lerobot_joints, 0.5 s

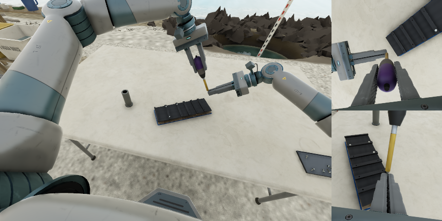R joints 67 39 -67 81 -62 64 -62, 685 -91 871, -2 82 -57, 100 2 -1, 2. L joints 103 23 -94 81 116 -68 56, 683 -9 1004, 2 -46 -89, -1 89 -46, 33. Torso joints 613. Base. Head 14 50. Camera 132 18 1333, 62 16 -77, 24 -97 0
{"right_j1.pos": 67.4, "right_j2.pos": 38.9, "right_j3.pos": -67.3, "right_j4.pos": 81.3, "right_j5.pos": -62.0, "right_j6.pos": 63.5, "right_j7.pos": -62.2, "right_grip.pos": 2, "left_j1.pos": 102.8, "left_j2.pos": 23.2, "left_j3.pos": -94.3, "left_j4.pos": 81.4, "left_j5.pos": 115.6, "left_j6.pos": -68.5, "left_j7.pos": 56.4, "left_grip.pos": 26, "t1.pos": 612.7, "forward.pos": 0.0, "left.pos": 0.0, "turn_left.pos": 0.0, "pan.pos": 14.1, "tilt.pos": 50.0}

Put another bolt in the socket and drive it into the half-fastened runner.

{"right_j1.pos": 67.6, "right_j2.pos": 38.8, "right_j3.pos": -67.1, "right_j4.pos": 81.2, "right_j5.pos": -61.8, "right_j6.pos": 63.6, "right_j7.pos": -62.1, "right_grip.pos": 3, "left_j1.pos": 102.6, "left_j2.pos": 23.4, "left_j3.pos": -94.1, "left_j4.pos": 81.6, "left_j5.pos": 115.6, "left_j6.pos": -68.1, "left_j7.pos": 56.4, "left_grip.pos": 0, "t1.pos": 612.8, "forward.pos": 0.0, "left.pos": 0.0, "turn_left.pos": 0.0, "pan.pos": 13.9, "tilt.pos": 50.1}
